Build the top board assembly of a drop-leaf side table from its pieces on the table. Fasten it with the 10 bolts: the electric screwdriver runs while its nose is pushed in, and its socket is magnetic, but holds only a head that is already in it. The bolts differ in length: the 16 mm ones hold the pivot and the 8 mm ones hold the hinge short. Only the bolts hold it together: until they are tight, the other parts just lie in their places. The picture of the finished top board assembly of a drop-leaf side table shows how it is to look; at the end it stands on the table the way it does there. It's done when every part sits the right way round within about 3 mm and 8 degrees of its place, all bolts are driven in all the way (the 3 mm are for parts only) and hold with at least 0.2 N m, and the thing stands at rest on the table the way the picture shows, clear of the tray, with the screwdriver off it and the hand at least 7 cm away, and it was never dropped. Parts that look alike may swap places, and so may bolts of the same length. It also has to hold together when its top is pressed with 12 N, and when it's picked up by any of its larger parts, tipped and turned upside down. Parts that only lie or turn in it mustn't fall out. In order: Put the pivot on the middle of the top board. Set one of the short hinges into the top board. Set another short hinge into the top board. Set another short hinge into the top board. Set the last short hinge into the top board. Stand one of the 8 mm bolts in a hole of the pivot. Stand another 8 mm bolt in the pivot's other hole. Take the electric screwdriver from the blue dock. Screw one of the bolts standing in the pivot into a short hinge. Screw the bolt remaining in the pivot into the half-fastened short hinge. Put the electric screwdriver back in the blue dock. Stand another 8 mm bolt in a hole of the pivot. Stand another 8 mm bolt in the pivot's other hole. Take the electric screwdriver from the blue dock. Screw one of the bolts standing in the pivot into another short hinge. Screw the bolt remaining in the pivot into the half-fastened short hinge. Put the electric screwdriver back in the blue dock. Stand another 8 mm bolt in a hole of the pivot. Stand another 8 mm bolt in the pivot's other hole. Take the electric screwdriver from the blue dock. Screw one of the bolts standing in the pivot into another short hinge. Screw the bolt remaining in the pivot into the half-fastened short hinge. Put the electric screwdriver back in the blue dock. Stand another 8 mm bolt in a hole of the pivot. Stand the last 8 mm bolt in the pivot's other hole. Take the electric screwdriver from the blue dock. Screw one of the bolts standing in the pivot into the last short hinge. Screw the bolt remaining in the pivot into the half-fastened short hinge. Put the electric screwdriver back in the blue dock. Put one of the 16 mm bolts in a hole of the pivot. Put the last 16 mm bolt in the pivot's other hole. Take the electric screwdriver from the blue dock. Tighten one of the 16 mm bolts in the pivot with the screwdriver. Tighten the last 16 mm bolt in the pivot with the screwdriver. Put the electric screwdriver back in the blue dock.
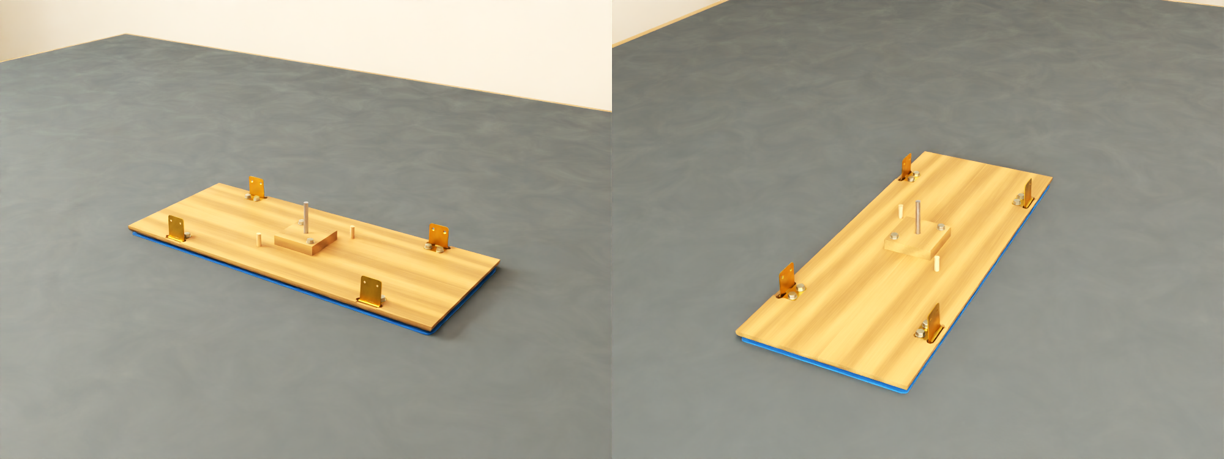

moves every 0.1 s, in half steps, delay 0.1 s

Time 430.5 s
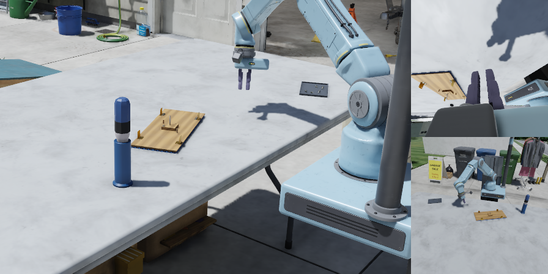C522 R536652733500596471600500502011e567562686

R540502531486450497500
R539502532485450495500
R541502535485450492500
R543502537485450492500
